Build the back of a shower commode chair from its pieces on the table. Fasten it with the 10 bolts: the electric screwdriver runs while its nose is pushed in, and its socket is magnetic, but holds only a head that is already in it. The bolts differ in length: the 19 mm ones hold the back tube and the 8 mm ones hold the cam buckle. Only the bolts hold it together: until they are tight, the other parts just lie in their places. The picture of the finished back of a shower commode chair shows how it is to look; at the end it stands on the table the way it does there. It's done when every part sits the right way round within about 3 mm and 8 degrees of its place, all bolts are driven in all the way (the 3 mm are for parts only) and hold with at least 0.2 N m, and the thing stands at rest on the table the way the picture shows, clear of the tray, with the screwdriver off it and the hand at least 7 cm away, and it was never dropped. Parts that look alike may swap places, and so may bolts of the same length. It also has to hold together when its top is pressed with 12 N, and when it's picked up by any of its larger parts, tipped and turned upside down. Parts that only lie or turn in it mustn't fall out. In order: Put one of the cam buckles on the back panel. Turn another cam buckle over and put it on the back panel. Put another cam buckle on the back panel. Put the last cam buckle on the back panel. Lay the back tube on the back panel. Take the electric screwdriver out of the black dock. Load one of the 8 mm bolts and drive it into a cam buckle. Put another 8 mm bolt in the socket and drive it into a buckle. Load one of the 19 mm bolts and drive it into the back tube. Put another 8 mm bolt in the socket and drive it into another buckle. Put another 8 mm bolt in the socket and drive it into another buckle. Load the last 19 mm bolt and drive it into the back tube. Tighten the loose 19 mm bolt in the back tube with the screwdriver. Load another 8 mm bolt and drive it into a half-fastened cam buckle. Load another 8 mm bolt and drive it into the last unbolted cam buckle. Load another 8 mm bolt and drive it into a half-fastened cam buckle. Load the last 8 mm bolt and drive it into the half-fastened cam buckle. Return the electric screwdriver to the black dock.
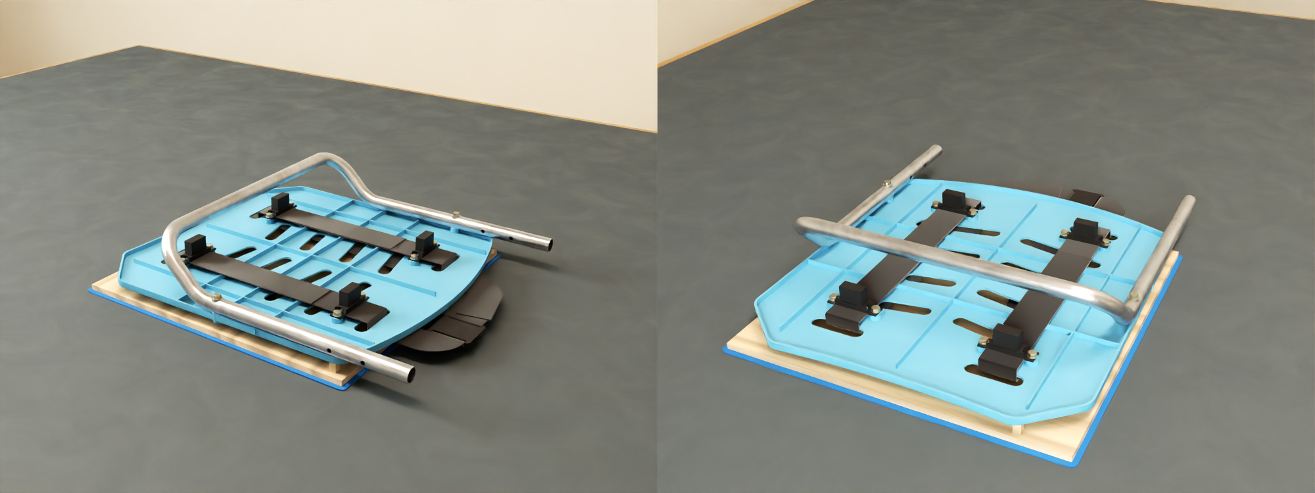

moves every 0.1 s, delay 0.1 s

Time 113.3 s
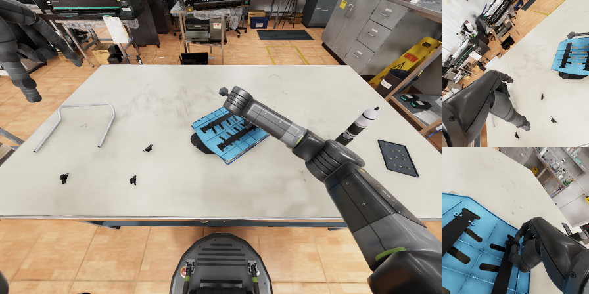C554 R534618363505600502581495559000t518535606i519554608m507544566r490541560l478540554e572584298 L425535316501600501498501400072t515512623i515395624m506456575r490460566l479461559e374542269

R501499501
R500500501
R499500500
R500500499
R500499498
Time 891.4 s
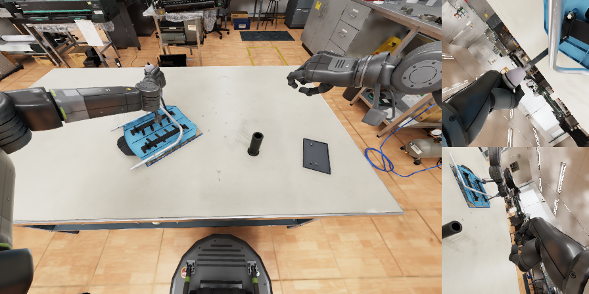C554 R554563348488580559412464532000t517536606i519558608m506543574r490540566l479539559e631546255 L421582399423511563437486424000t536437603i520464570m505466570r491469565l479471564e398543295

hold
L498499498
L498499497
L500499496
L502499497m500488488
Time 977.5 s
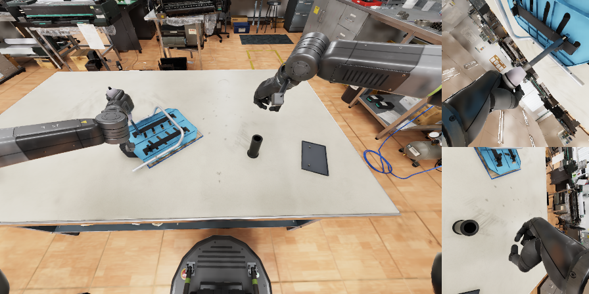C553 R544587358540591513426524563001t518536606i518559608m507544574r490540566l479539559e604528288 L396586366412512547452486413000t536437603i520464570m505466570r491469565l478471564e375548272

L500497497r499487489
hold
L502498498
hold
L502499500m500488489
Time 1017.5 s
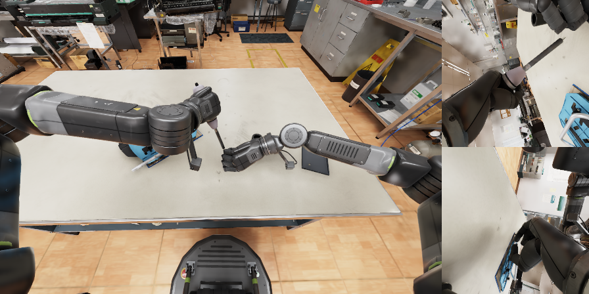C553 R504611322438559552436501423000t518536607i518558608m506544574r490540566l479540559e614571279 L483574344464549579410504456000t536437603i520464570m506466570r491469565l478471563e402539297

hold
Li501490486
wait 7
Lr498487489
hold
hold
hold
Ll500488484
hold
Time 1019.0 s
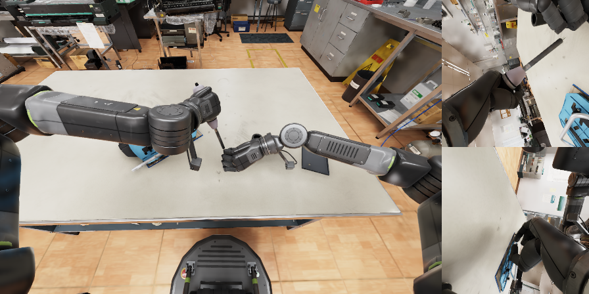C553 R504611322438559552436501423000t518536607i518558608m506544574r490540566l479540559e614571279 L483574344464549579410504456000t536437603i520464570m506466570r491469565l479471564e402539297

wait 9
Li500490485r498488488l499489484
hold
hold
hold
Li501490485
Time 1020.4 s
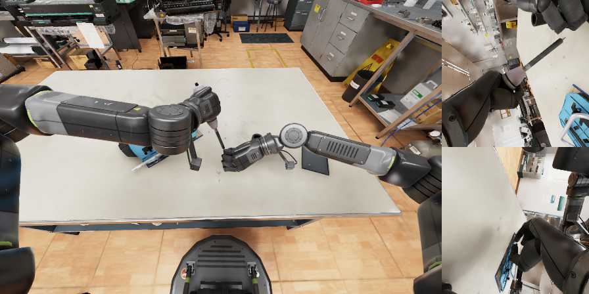C553 R504611322438559552436501423000t518536607i518558608m506544574r490540566l479540559e614571279 L483574344464549579410504456000t535437603i519464570m505466570r491469565l478471564e402539297

Lr499487488
hold
hold
Lm499488489
hold
hold
hold
hold
Lm500488489
Li502490485
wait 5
Li501490485
Ll500488483
hold
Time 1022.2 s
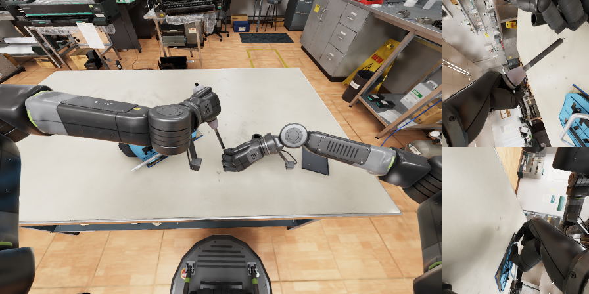C553 R504611322438559552436501423000t518536607i518558608m506544574r490540566l479540559e614571279 L483574344464549579410504456000t536437603i520464570m505466570r491469565l478471564e402539297

hold
hold
hold
Lr498487489
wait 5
L496497502l499489484e498496498
L488495509500498501500
R502494501499502500500e501496499 L477492519500496502500
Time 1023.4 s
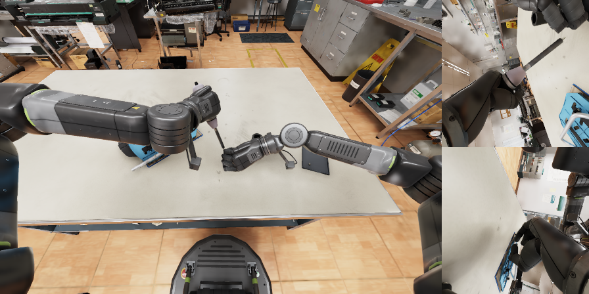C554 R504610321438559552436501423000t518536607i518558608m506544574r490540566l479540559e614571279 L481572345463548579410504456000t536437603i520464570m505466570r491469565l478471564e401536296

R508484506498505500500 L466488528501495503500
R515472510496508501500 L460486532501494503500
R522462515494512501500 L457488534501494504500
R526453519492514502500e515475489 L457486535501493504500
R529449520491516502500 L456487533502493504500r499487488
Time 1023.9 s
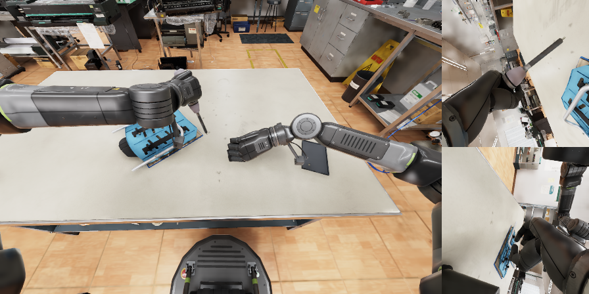C553 R511601327444561556428496431000t518536607i518558608m506544574r490540566l479540559e617567277 L465569359454544577414499448000t536437603i520464570m505466570r491469565l478471564e394536291

R529449520491516502500 L455488529502492505500
R529449520492516502500 L452491525502492505500e487499488
R529449520492516502500e509476490 L450492522502491506500
R530450520491517502500 L447494518503490506500
R533453519489520503500 L447496512503490507500
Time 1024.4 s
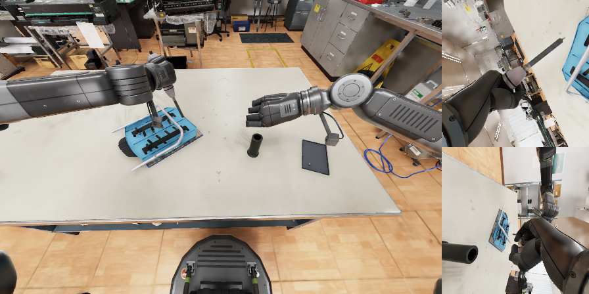C553 R526575338458569559412484456000t518536607i518558608m506544574r490540566l479540559e624553271 L440565373438536570424494436000t536437603i520464570m505466570r491469565l478471564e386536284

R539463518487525503500 L446501506503489507500
R545474516485529504500 L445504501503489507500
R547485514484531504500e512484477 L446506497503488507500l499489483e486507485
R547493511483531504500 L446510494502488507500
R545496508483531504500 L448513494503488508500
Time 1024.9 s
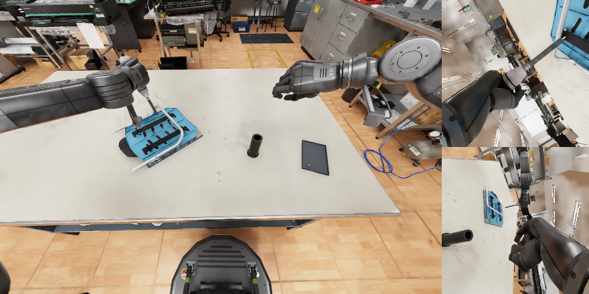C553 R546565344478580556404474499000t518536607i518558608m506544574r490540566l479540559e628546263 L416566374424525560436489424000t536437603i520464570m505466570r491469565l478471563e380539278

R545497504483532504500 L448517495503489507500m500488490
R544497502483532504500 L448521495503489507500e491511489
R543500499483532504500 L455522495502490506500
R542505496483531504500 L469524496501493504500l500488484
R540515491484530503500 L483524497500496502500
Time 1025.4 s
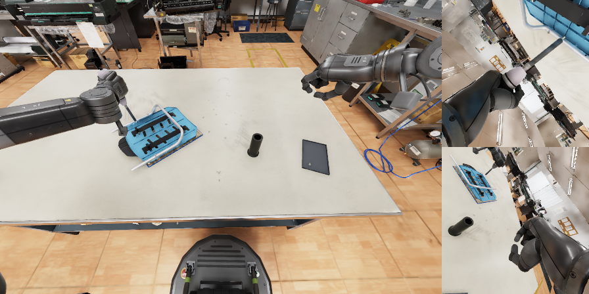C553 R567565345496592538419475553000t518536607i518558608m506544574r490540566l479540559e632543254 L393575371412513546452486413000t536437603i520464570m506466570r491469565l478471563e375543272

R534529486486527503500 L494519498
R527542482488524502500e506507478 L499512498
R521551480489520502500 L501505499r498487489
R517554479491517502500
R516556479492515502500 L500500499500500499500
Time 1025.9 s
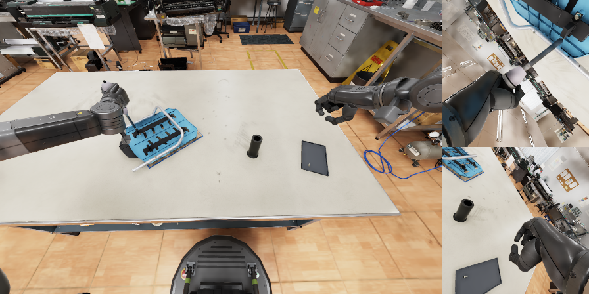C553 R582586337503599516450488586000t518536607i518558608m506544574r490540566l479540559e635548243 L390584372411512544454486412000t536437603i520464570m506466570r491469565l479471564e375548273

R515555479492515502500 Li500490485
R515554479492515502500
R514554479492515502500
R515555479492515502500 Li501490485
R513549482493513501500
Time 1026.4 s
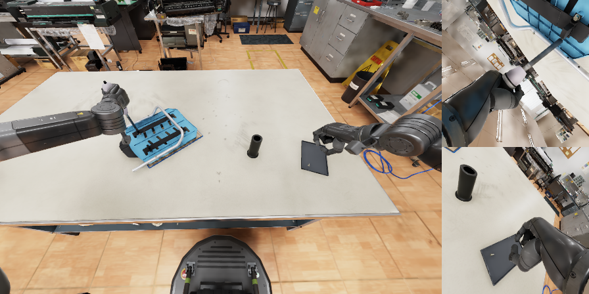C553 R589612327502600502473498596000t518536607i518558608m506544574r490540566l479540559e636552236 L390584372411512545454486412000t535437603i519464570m506466570r491469565l479471564e375548273

R509537488495508501500
R503521495 Lm500488489
R500510498 Ll499489483
hold
hold
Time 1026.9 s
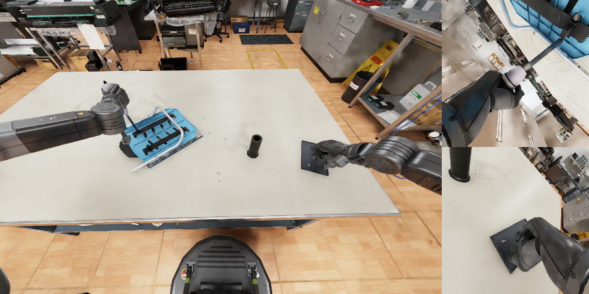C553 R591623324501600497480503598000t518536607i518558608m506544574r490540566l479540559e636553236 L390584372411512545454486412000t535437603i519464570m506466570r491469565l478471564e375548273

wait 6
Lm499488489
hold
Li502490485
hold
hold
hold
L500499499
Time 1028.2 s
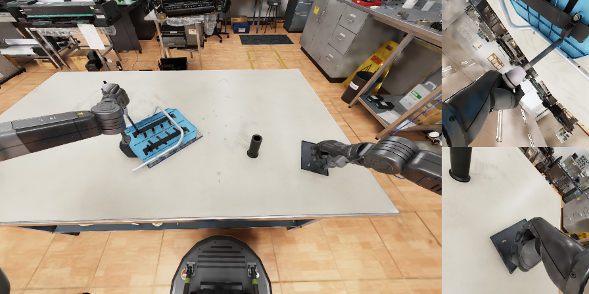C553 R591623324501600498480503598000t518536607i518558608m506544574r490540566l479540559e636553236 L390584372411512545454486412000t536437603i520464570m505466570r491469565l478471564e375548273

L499500500r498487488
L499501500i501490485m500488490
L499501500
L500501499l500488483
Lr499487488
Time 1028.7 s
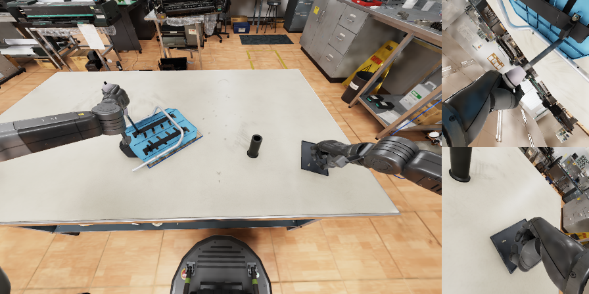C553 R591623324501600498480503598000t518536607i518558608m506544574r490540566l479540559e636553236 L390585372411512544454486412000t536437603i520464570m505466570r491469565l478471564e375548273

L501500499
L501499501
L500499501
L499499500
L498499498
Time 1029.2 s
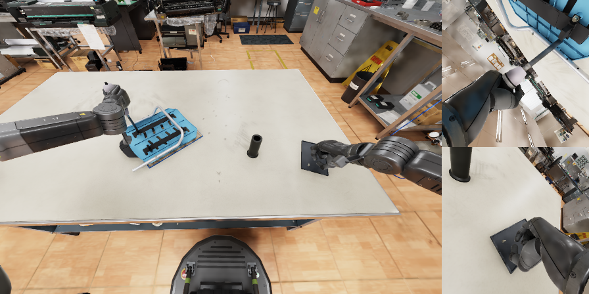C553 R591623324501600498480503598000t518536607i518558608m506544574r490540566l479540559e636553236 L390585373411512545454486412000t536437603i520464570m506466570r491469565l479471564e375548274

L499499496
L501499496
L502499498
L502498500r498487489
L501498501
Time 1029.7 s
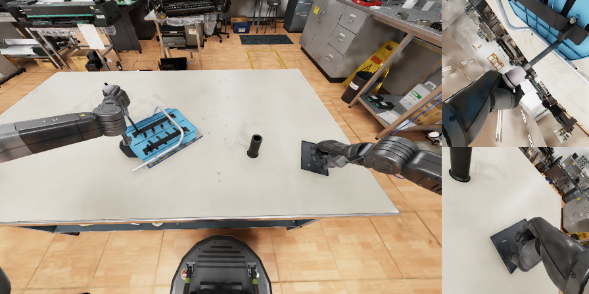C553 R591623324501600498480503598000t518536607i518558608m506544574r490540566l479540559e636553236 L390586372411512544454486412000t536437603i520464570m506466570r491469565l479471564e375548274

L500498501
L499498501
L498498500
L498498498
L499498497
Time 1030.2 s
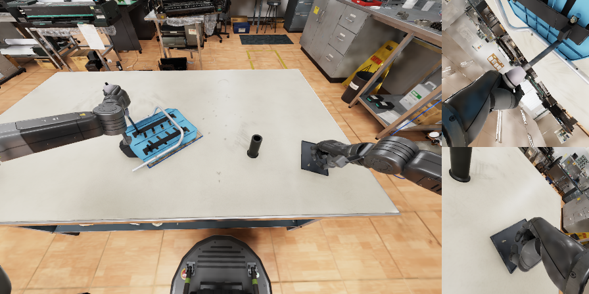C553 R591623324501600498480503598000t518536607i518558608m506544574r490540566l479540559e636553236 L390586373411512545454485412000t536437603i520464570m506466570r491469565l479471564e375548274

L501498497
hold
L501499499l499489484
L500499500
hold
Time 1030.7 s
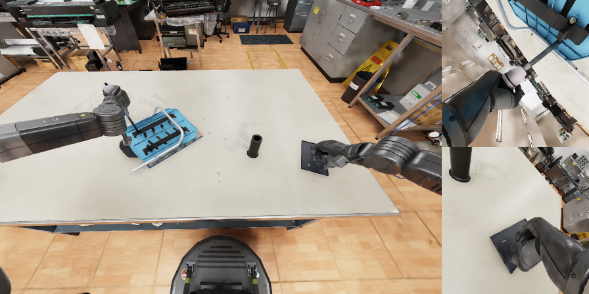C553 R591623324501600498480503598000t518536607i518558608m506544574r490540566l479540559e636553236 L390586372411512545454486412000t536437603i520464570m506466570r491469565l479471564e375548274

hold
Lm499488489
hold
hold
hold
Lm500488489
hold
hold
Li500490485
hold
hold
hold
Li501490485
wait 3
L500499499
L500500499
Ll500489483
L500500499
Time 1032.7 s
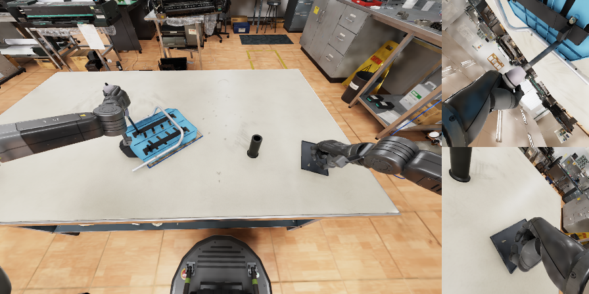C553 R591623324501600498480503598000t518536607i518558608m506544574r490540566l479540559e636553236 L390586372411512545454486412000t535437603i519464570m505466570r491469565l478471564e375549274

L499499499m500488490
L499499498
L500499497i502490485r499487488
L501499498501500500500
hold
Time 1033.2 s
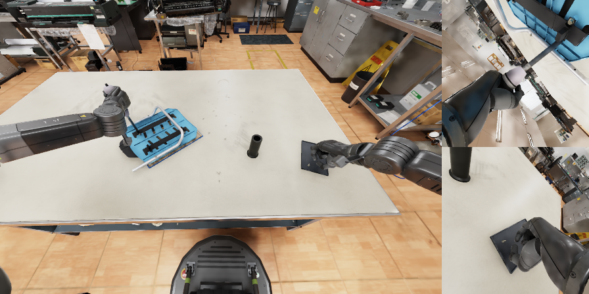C553 R591623324501600498480503598000t518536607i518558608m506544574r490540566l479540559e636553236 L390586372411512544454486412000t536437603i520464570m506466570r491469565l479471563e375549274

L501499500
L501499501
L500499501
L499499500
L499499499
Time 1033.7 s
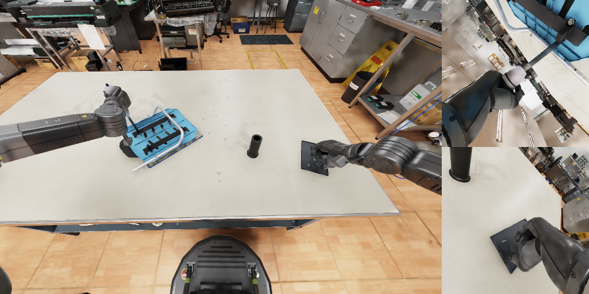C553 R591623324501600498480503598000t518536607i518558608m506544574r490540566l479540559e636553237 L390586372411512545454486412000t536437603i520464570m506466570r491469565l479471563e375549274

Lr498487489
L500499499i501490486
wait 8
L500499499
hold
Lm499488489
hold
hold
hold
Ll499489484
hold
hold
hold
hold
hold
Li500490486
Lm500488490
Ll500488484
hold
hold
Li501490485
hold
hold
hold
Lm500488489
hold
hold
Li502490486
hold
Lr499487488
Ll499489483
hold
L500500499
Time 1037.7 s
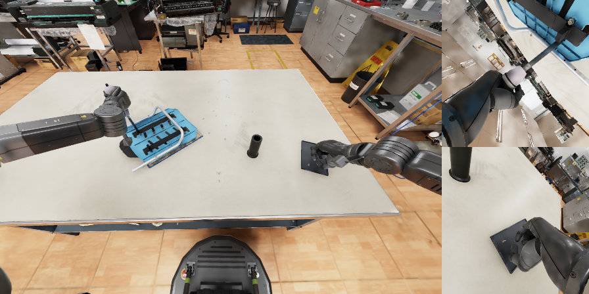C553 R591623324501600498480503598000t518536607i518558608m506544574r490540566l479540559e636553237 L390586372411512545454486412000t536437603i520464570m506466570r491469565l478471563e375549274

hold
L500501498
L500502498
L500504499
L499504499i501490485
L500504499
R500499500
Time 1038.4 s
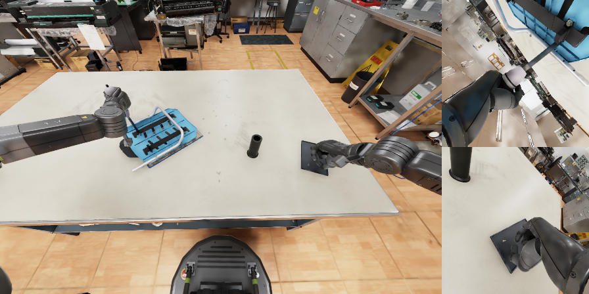C553 R591623324501600498480502598000t518536607i518558608m506544574r490540566l479540559e636553237 L390587372411512545454487412000t536437603i520464570m506466570r491469565l478471563e375549274

L500504499r498487489
hold
hold
hold
hold
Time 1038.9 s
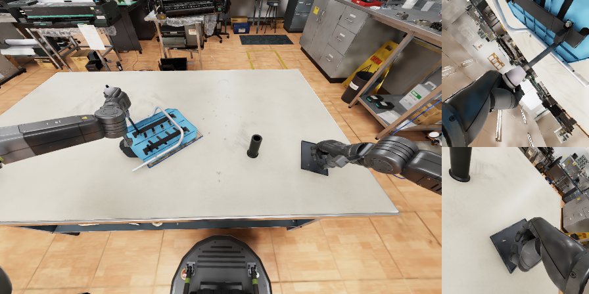C553 R591623324501600498480503598000t518536607i518558608m506544574r490540566l479540559e636553237 L390587372411512545454487412000t536437603i520464570m506466570r491469565l478471563e375550274

L500503499
hold
Lr499487489
L500503499
hold
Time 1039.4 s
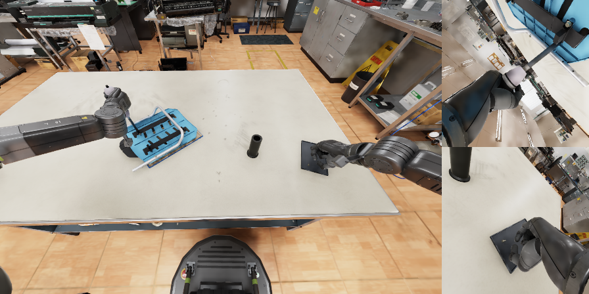C553 R591623324501600498480503598000t518536607i518558608m506544574r490540566l479540559e636553237 L390588372411512545454487412000t536437603i520464570m506466570r491469565l478471563e375550274

hold
L500503499l500488484
hold
hold
L500503499
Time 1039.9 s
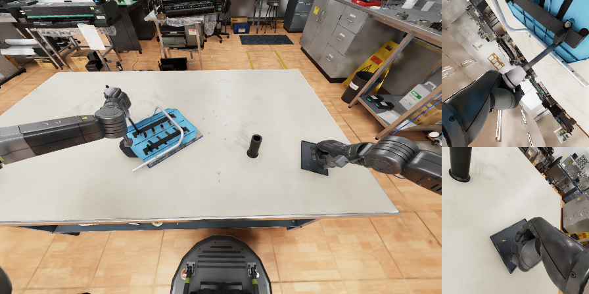C553 R591623324501600498480502598000t518536607i518558608m506544574r490540566l479540559e636553237 L390588372411512545454487412000t536437603i520464570m506466570r491469565l479471564e375550274

hold
hold
L500503499
hold
L500504499
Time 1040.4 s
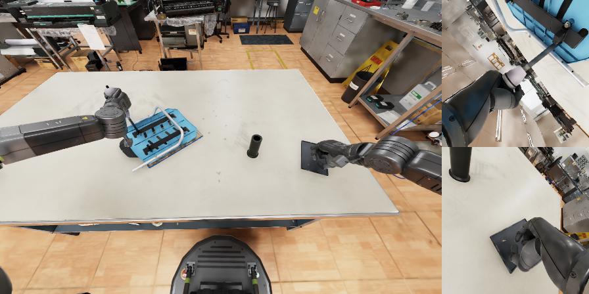C553 R591623324501600498480502598000t518536607i518558608m506544574r490540566l479540559e636553237 L389588372411512545454487412000t536437603i520464570m506466570r491469565l479471564e375550274

Lm499488490
hold
hold
Lr498487489
Lm500488490
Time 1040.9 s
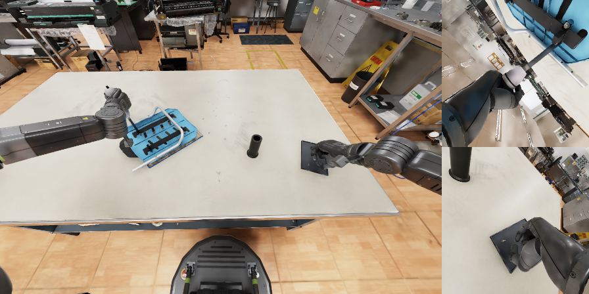C553 R591623324501600498480502598000t518536607i518558608m506544574r490540566l479540559e636553237 L389588372411512544454487412000t536437603i520464570m505466570r491469565l479471564e375550274

hold
L500502500
L500500499
L500499499
L500498499
